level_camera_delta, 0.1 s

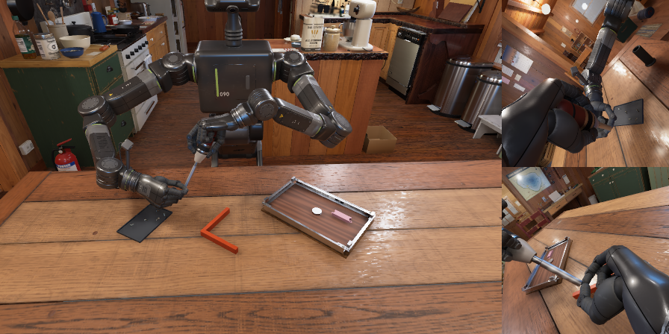R -191 532 703, 78 39 49, 53 0 -85, 0, tips 18 40 106, 19 51 108, 6 45 63, -10 43 56, -22 42 51. L -143 423 740, -41 88 -25, 91 42 -1, 25, tips 15 -25 124, 24 -64 125, 6 -67 124, -10 -44 56, -22 -42 51. Base. Camera 658, 0 54 84, 100 0 0

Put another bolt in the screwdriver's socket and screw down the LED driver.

R500499500500500500500t503515491i503485488m500500501r500500500l500500500 L500500499491518493485t500471489i498508498m501514495r500500500l501500500 B500500500
